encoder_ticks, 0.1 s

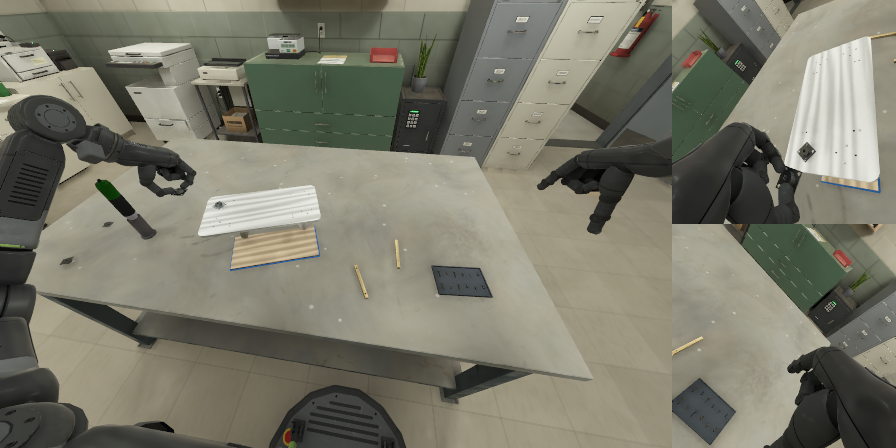R joints 79 72 -48 106 83 -83 16, 472 -360 1092, 1 0 -100, 97 26 1, 71, tips 15 -12 123, 15 105 124, 6 43 74, -10 40 66, -21 39 60. L joints 47 65 -10 86 84 -91 -26, 477 461 1028, 0 0 -100, -84 55 0, 5, tips 17 -33 106, 18 -61 108, 7 -45 63, -10 -43 56, -22 -42 51. Torso joints 276. Base. Head 9 43. Camera 100 13 1367, 68 11 -72, 15 -99 -1
2950,2867,1499,3251,2991,1103,2231,71,15,-12,123,15,105,124,6,43,74,-10,40,66,-21,39,60,2584,2783,1931,3029,3008,1017,1748,5,17,-33,106,18,-61,108,7,-45,63,-10,-43,56,-22,-42,51,276,0,0,2048,2145,2539

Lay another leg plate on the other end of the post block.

2950,2867,1499,3251,2992,1104,2230,71,15,-12,123,16,106,124,6,44,75,-10,40,66,-21,39,60,2653,2713,1876,3027,2987,994,1732,0,17,-36,104,19,-55,105,7,-45,63,-10,-42,56,-21,-42,51,276,0,0,2048,2145,2539
